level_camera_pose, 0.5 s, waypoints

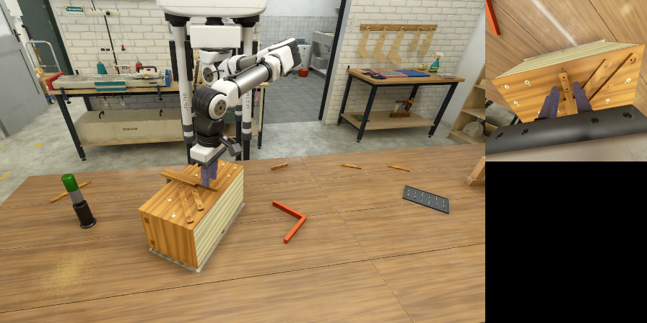R -87 413 556, -6 100 3, -41 0 -91, 28. Base. Camera 1380, 1 54 84, 100 -2 0
R478603389494600503459500409028 B500500500

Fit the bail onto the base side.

R479609389494600503459500409024
